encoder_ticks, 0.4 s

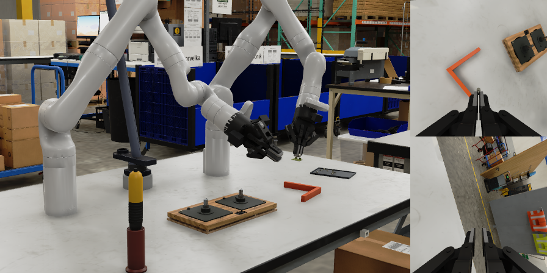R joints 80 40 35 119 -51 -29 -105, 549 34 961, 87 15 -46, 49 -27 83, 12. L joints -64 31 -45 121 -9 40 56, 391 373 897, 12 -44 -89, -46 -82 34, 2. Camera 1469 -1156 1275, -69 70 -18, 71 71 1
2958,2502,2449,3403,1469,1718,857,12,1316,2404,1538,3428,1951,2498,2683,2

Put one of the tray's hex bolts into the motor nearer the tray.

2889,2422,2400,3322,1458,1966,1016,12,1259,2465,1380,3467,2006,2443,2903,0
